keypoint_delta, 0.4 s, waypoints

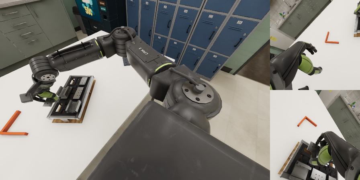R -406 428 251, 1 100 0, -100 1 1, 19, tips 17 24 107, 17 70 107, 6 45 62, -10 43 56, -22 42 51. L -561 305 -60, 0 100 0, 68 0 -73, 58, tips 15 -10 124, 24 -83 125, 7 -83 125, -10 -41 66, -21 -39 59. Base. Head -53 53. Camera 568, 0 80 60, 100 0 0

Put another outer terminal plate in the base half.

R502500502485500501515500499t501515494i502487494m500500500r500500500l501498501 L502500502497500503503500497t500500500i499500500m500500500r500500500l500500500 B500507500
